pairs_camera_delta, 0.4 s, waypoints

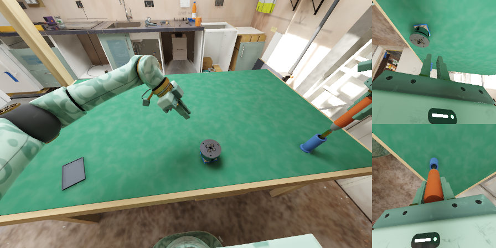R 574 -39 417, -1 67 74, 39 -68 62, 33. L 3 -39 484, 61 60 52, 15 -73 66, 15. Base. Camera 520, 0 -67 -74

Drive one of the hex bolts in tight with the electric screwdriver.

R: position x=-27 y=-33 z=-38 rotation rx=+0.7 ry=+1.2 rz=-0.7 grip=-33 | L: position x=+0 y=+0 z=+0 | base forward=+0 left=+0 turn_left=+0.0
